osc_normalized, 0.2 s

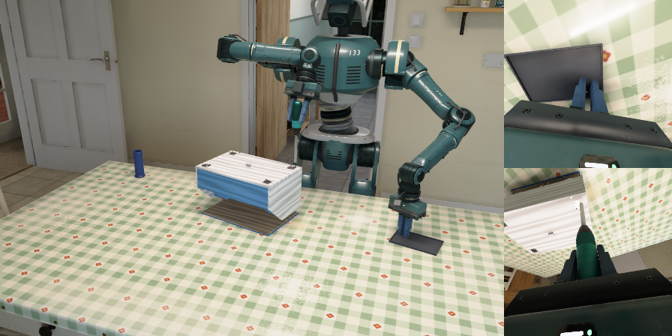R 439 -76 362, 43 -11 -90, 25 97 0, 34. L 459 306 15, 0 0 -100, -56 -83 0, 10. Base. Camera 1869 269 757, -88 -31 -36, -33 94 0

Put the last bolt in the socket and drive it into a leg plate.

[0.000, 0.000, 0.000, 0.000, 0.000, 0.000, 0.98, 0.002, 0.002, -0.003, 0.000, 0.000, 0.000, 0.87, 0.000, 0.000, 0.000]
